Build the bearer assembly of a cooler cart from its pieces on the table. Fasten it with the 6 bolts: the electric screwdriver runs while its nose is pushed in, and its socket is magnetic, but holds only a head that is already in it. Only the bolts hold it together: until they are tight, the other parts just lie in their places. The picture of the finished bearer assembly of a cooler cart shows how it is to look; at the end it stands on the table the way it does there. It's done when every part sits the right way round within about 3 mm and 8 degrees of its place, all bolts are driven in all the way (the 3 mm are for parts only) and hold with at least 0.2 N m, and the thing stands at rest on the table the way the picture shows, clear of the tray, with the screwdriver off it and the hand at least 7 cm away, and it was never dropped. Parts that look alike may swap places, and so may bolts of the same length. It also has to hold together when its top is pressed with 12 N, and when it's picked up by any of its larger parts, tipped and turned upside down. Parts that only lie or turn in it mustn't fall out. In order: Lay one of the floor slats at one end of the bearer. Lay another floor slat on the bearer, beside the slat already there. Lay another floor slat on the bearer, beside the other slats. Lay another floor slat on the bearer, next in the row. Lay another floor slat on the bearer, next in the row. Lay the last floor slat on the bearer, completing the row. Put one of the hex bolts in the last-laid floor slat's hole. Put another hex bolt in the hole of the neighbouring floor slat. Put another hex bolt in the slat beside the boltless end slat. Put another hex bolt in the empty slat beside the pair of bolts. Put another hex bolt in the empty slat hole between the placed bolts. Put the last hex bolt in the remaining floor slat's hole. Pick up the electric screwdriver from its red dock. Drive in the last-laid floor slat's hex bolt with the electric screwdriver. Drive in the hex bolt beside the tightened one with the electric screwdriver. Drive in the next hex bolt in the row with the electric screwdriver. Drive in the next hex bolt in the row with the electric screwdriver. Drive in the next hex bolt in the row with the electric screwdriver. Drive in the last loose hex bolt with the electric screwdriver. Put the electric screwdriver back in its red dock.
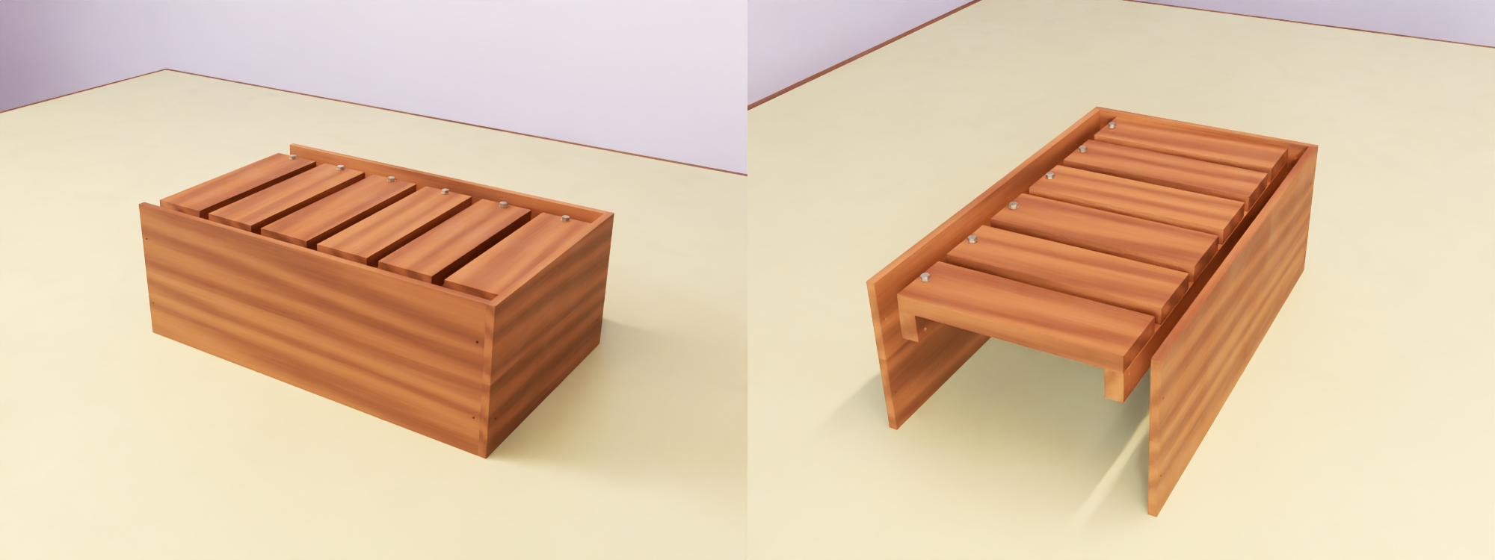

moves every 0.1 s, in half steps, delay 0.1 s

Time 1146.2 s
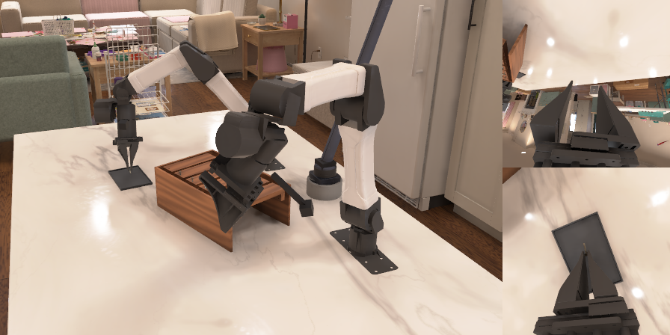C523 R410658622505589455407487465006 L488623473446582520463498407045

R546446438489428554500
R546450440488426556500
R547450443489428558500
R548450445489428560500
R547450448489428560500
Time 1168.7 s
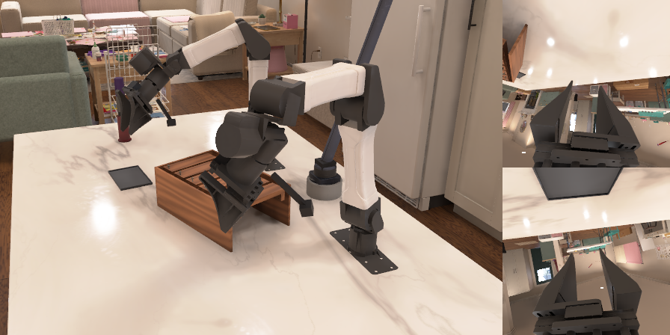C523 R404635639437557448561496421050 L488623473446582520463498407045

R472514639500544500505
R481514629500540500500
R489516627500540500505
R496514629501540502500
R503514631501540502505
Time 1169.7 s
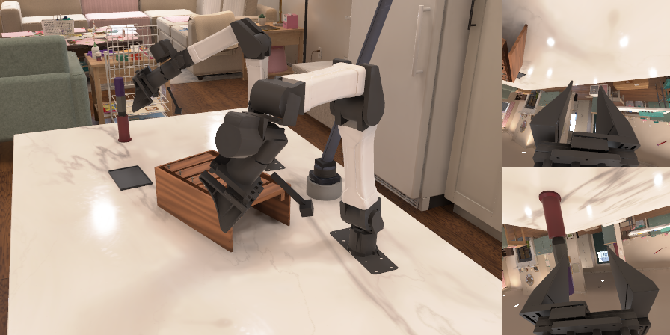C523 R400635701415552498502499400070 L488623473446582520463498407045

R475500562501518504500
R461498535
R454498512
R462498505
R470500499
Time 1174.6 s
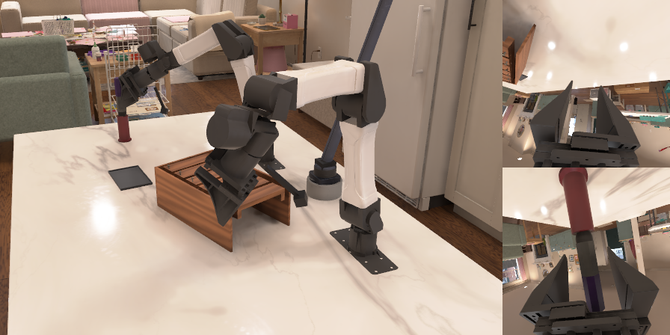C523 R385637710414551506493500400070 L486624485451585519463500407045

L506502609493492492500
R494508500499502496460 L513504615491492492494
R496508499499502498475 L520504613491490497500
L529506608492488500495
L538510610492488502500
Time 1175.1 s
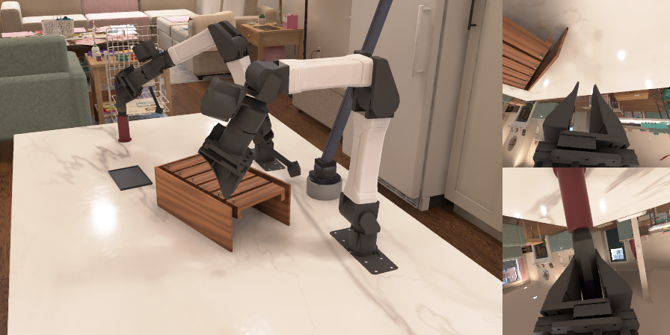C523 R382637710415552506493500400030 L488625512456589512468497405020

L544514608494488506494
L551518604495486510500
L557520597498484515495
L562524592502484520500
L558526580505486522500
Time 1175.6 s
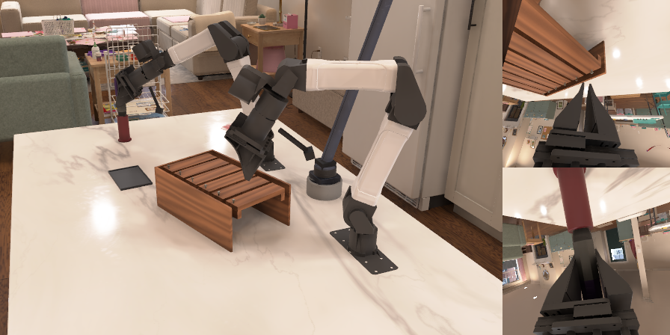C523 R382637710415552506493500400030 L500629538449586504478492403009

L550530562508488519500
L534530544507490515500
L520528523505494509500
L507524510502496506503
L503522503501498504503
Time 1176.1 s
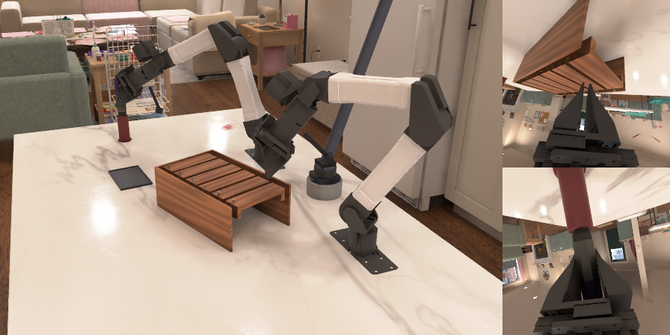C523 R382637710415552506493500400030 L509635550440580505485495401009

L500518500501498504496
hold
L498504501
L498502501501498502500
hold
hold
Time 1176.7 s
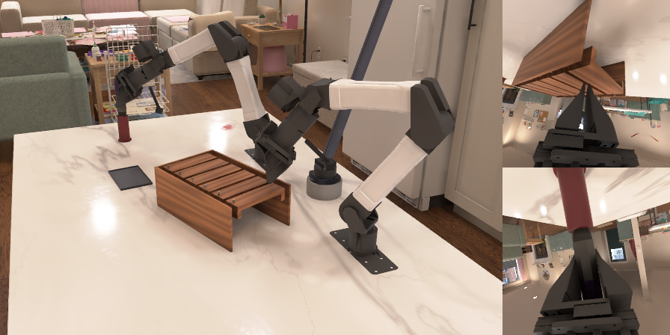C523 R382637710415552506493500400030 L509638550439579505486495401005

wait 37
R490486501501500504500 L497508499
R480452504506500513500 L497514499497498499500
R478424505508500519500 L500516500
R481402506508500520500 L500514500500498500500
R482378503509500522500 L502514499
R482360501 L504512499500500500500
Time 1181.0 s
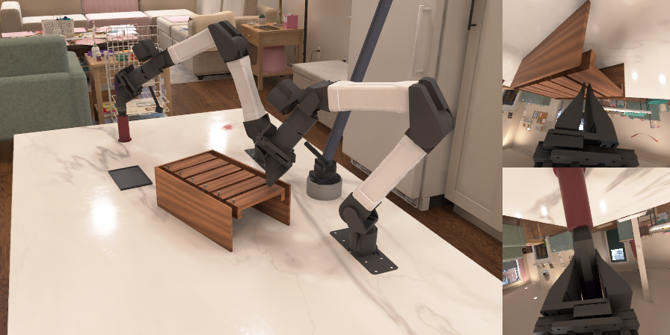C523 R383635710415553506493499400030 L509641550440580504486494401005

R482340503 L507514496499500498500
R482326503 L513520494496500493500
R480330504510498526500 L517522493
R478348505509498522500 L517524493495500491500
R475362495508498520500
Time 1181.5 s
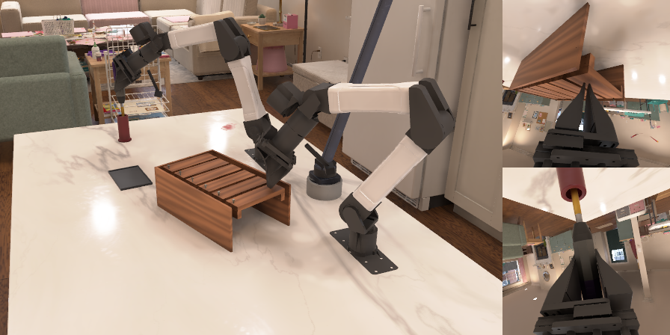C523 R383618710415553505493499400030 L510641550440580504486494401005

R475376487508496519500
R470400463505490517500
R464424438503484516500
R460440412502478514500
R458444392501474516500
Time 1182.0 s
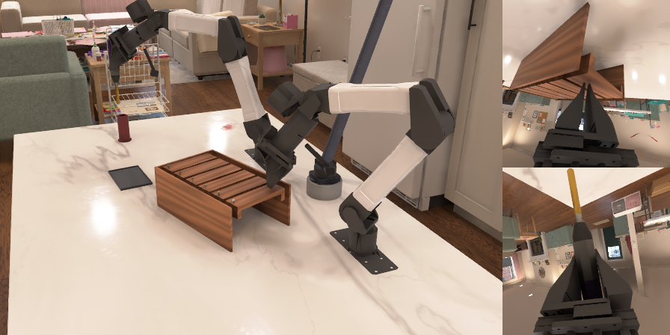C523 R380603702414552500499500400030 L510641550440580504486494401005

R461442380501472518500
R464440375502472520500
R469440378500472521500
R473442379500472521500
R479442379500474521500
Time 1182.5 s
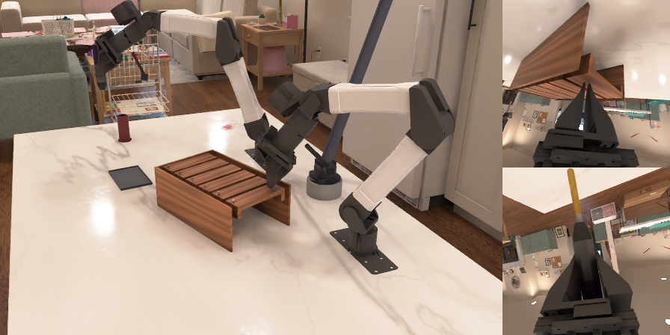C523 R375603674417553482521498402030 L510641550440580504486494401005

R483442378498474521500
R489442378498474521500
R494442380498474521500
R498442379496474520500
R503440380496474520500
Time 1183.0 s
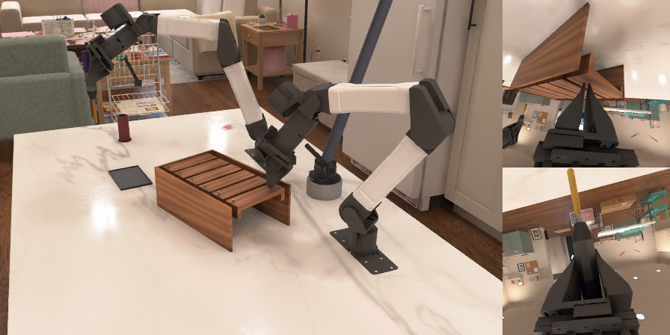C523 R376603645423552465540498409030 L510641550440580504486494401005

R507440379496474520500
R510442378494474521500
R517444378494474521500
R521444378493474519500
R523446384491476519500
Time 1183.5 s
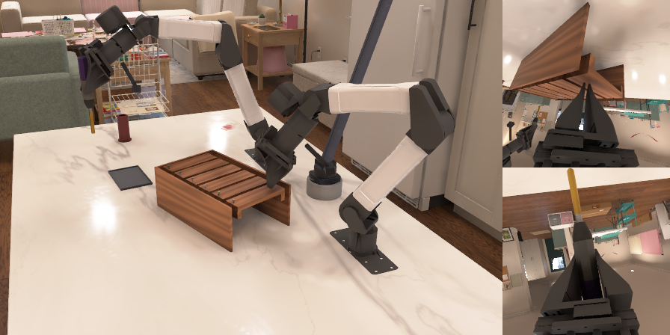C523 R383602618431552449558498419030 L510641550440580504486494401005

R523444397491478519500
R528444399491478519500
R535444395491478518500
R544444390489476518500
R548444391489474518500
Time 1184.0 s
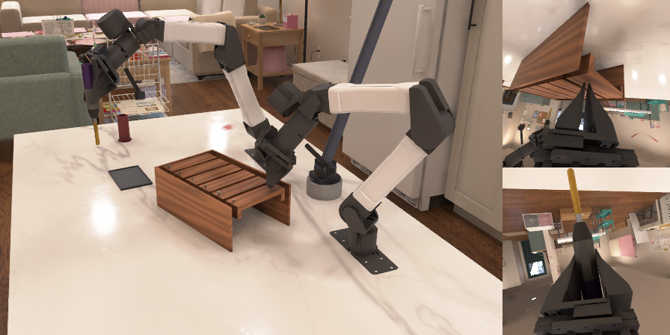C523 R394601595442552437573497431030 L510641550440580504486494401005

R553444394489476518500
R555444393486476517500
R560444396486474517500
R564442401486474517500
R570440403484474517500
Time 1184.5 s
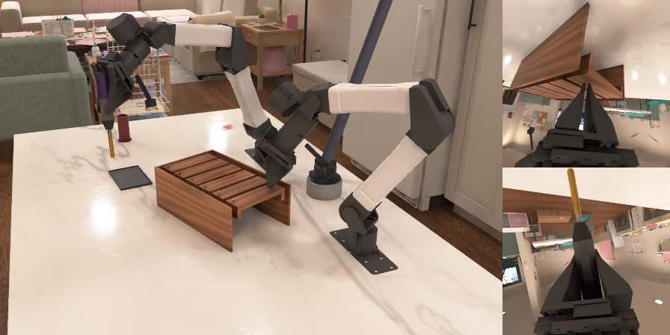C523 R410601572456552426585497447030 L510641550440580504486494401005

R575440404484474515500
R579440409484474515500
R582440412483474514500
R587442415483474514500
R588442418483474512500
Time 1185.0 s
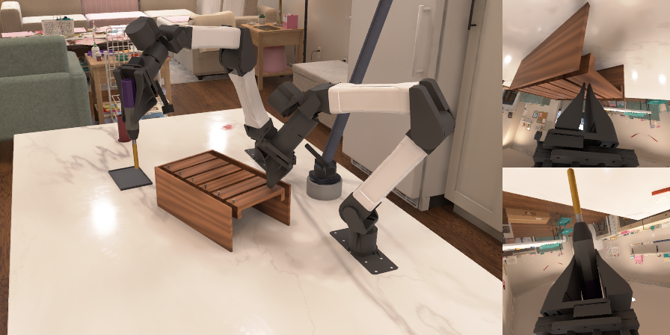C523 R431601554472551419594497466030 L510641550440580504486494401005

R593442421483474512500
R596442424482474510500
R600444431482476510500
R603444435482476510500
R606444438481474508500
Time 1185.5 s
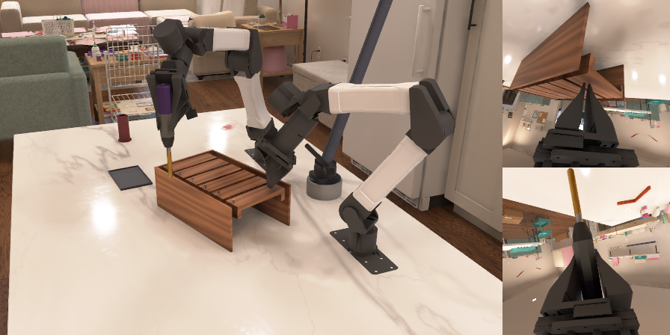C523 R456600540489551414599497486030 L510641550440580504486494401005

R608444444481474506500
R606444450479476506500
R603444454479476506500
R591440462476480505500
R571434472475484506500
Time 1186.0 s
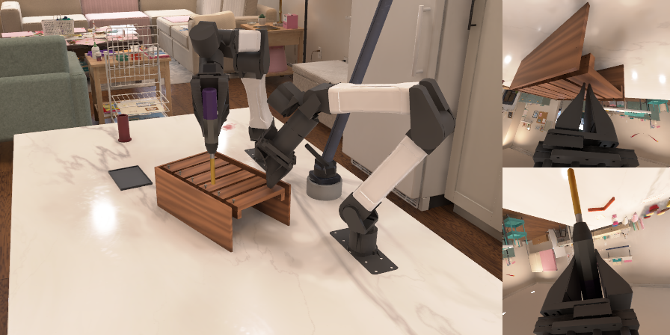C523 R482599531506550414600497506030 L510641550440580504486494401005

R546438480473490506500
R525446486
R512446492
R504436492
R502424493
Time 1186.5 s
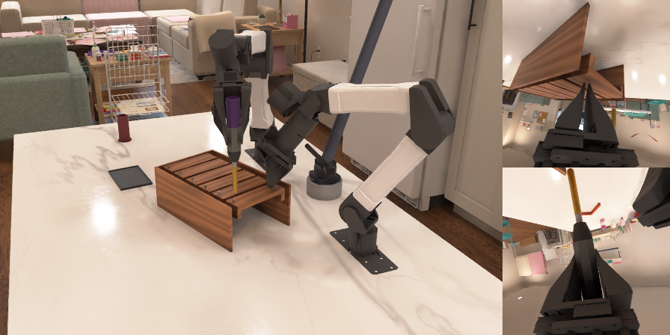C523 R490604529511550414599496511030 L510641550440580504486494401005

R500418492
hold
hold
hold
hold
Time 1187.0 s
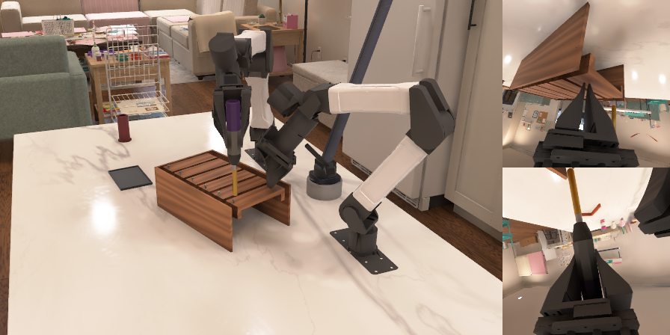C523 R489604529511550414599497511030 L510641550440580504486494401005

hold
hold
hold
hold
hold
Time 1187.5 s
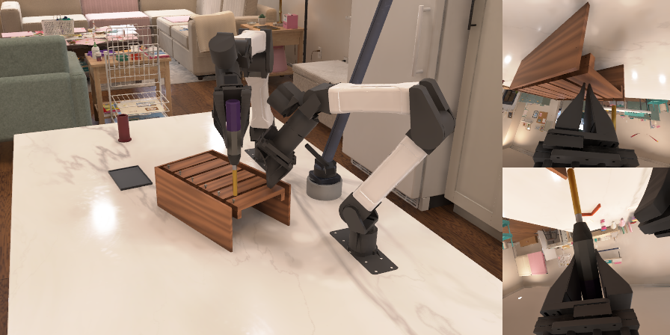C523 R489604529511550414599497511030 L510641550440580504486494401005

hold
hold
hold
hold
hold
hold
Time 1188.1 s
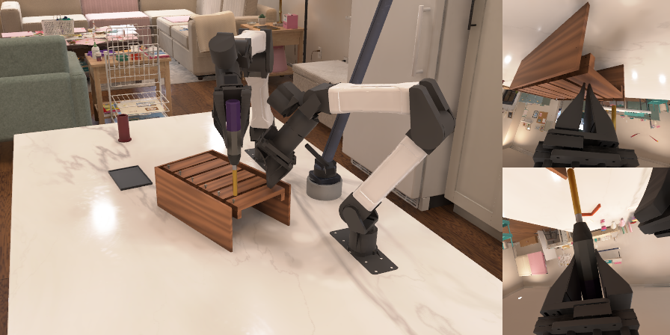C523 R489604529511550414599497511030 L510641550440580504486494401005

hold
hold
hold
hold
hold
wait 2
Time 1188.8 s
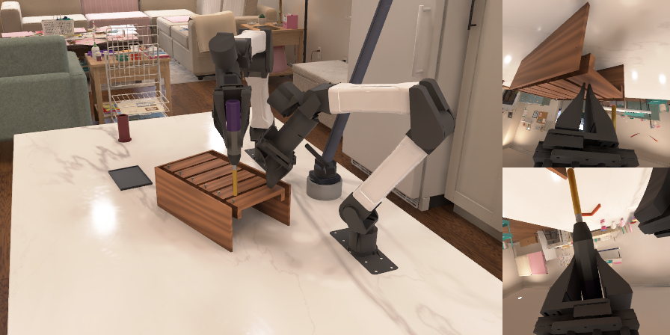C523 R489604529511550414599497511030 L510641550440580504486494401005

hold
hold
hold
hold
hold
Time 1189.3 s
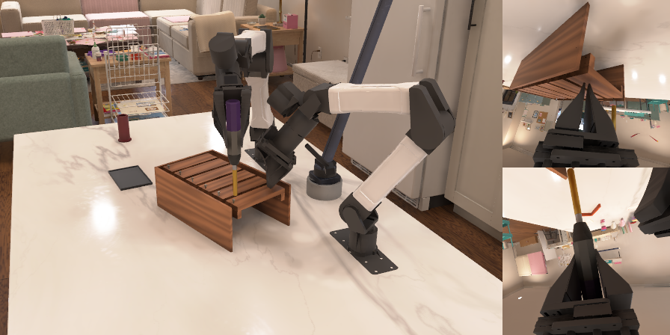C523 R489604529511550414599497511030 L510641550440580504486494401005

hold
hold
hold
hold
hold
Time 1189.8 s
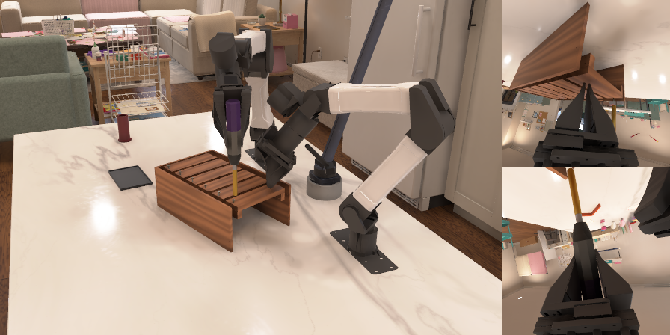C523 R489604529511550414599497511030 L510641550440580504486494401005

hold
hold
hold
hold
hold
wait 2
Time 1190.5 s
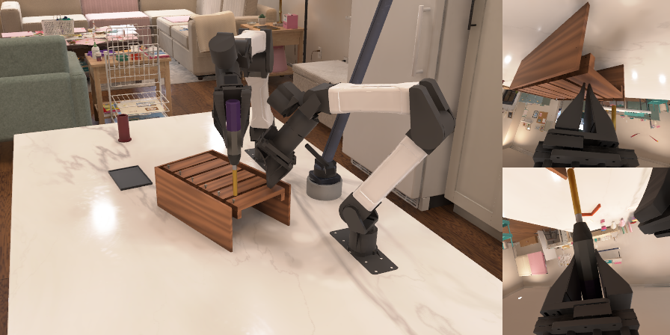C523 R489604529511550414599497511030 L510641550440580504486494401005

hold
hold
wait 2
R498418492473500508500
R491422492
R485426492474502510500
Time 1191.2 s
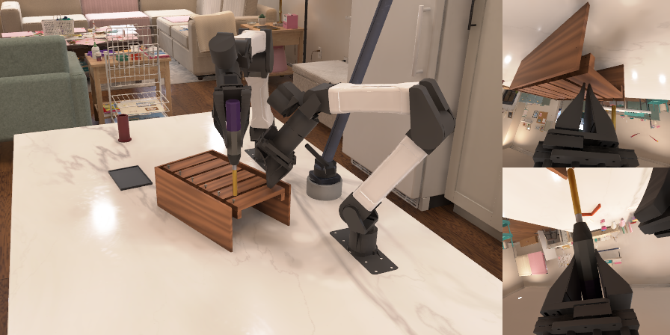C523 R489605529511550414599497511030 L510641550440580504486494401005

R489426493
R487422493
R489422493473502508500
hold
hold
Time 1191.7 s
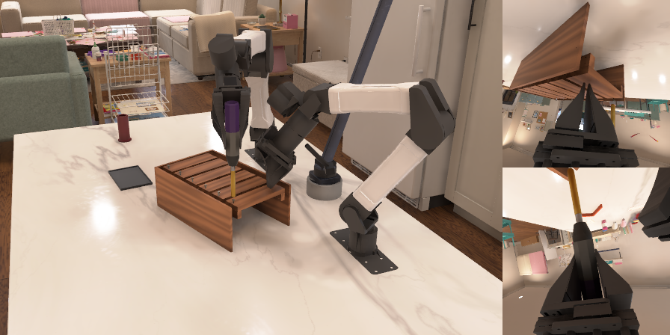C523 R488605529509550414600498510030 L510641550440580504486494401005

R493420492473500508500
hold
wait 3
R493420492
hold
hold
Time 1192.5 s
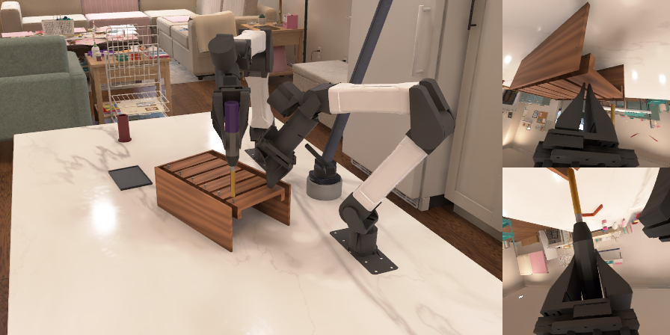C523 R488605529510550414599498510030 L510641550440580504486494401005

hold
hold
hold
hold
hold
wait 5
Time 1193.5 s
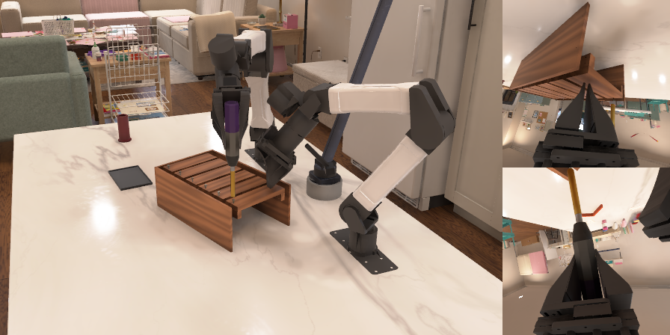C523 R488605529510550414599498510030 L510641550440580504486494401005

hold
hold
hold
hold
hold
hold
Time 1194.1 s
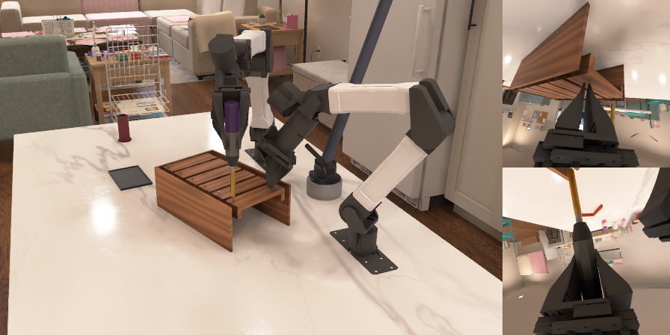C523 R488605529510550414599498510030 L510641550440580504486494401005

hold
R495428489475500506500
R498438486476500503500
hold
R496428489
R497434490
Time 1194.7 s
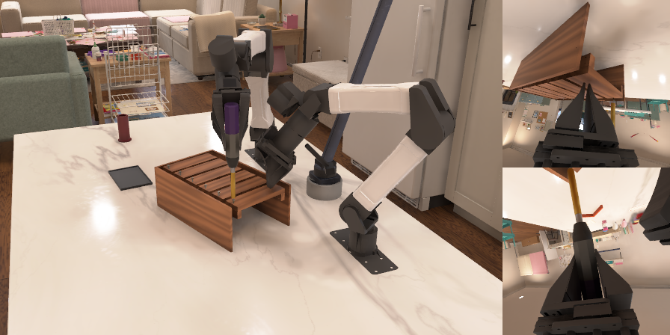C523 R488606529510550414599497510030 L510641550440580504486494401005

R498446492478500505500
R497458497484502503500
R497466499488502502500
R496466501
R498466501488500502500
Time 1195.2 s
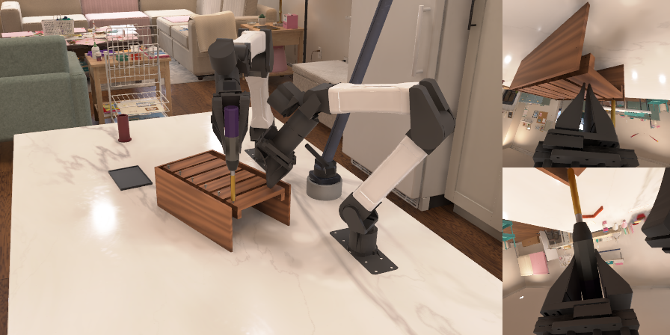C523 R488608529509551414600497509030 L510641550440580504486494401005

hold
hold
hold
hold
hold
hold
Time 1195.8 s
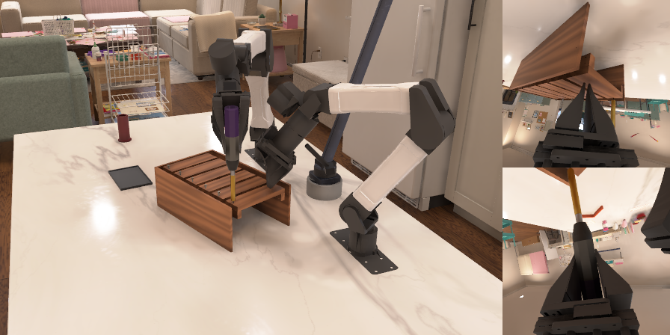C523 R488608529509550414600498509030 L510641550440580504486494401005

hold
hold
hold
hold
hold
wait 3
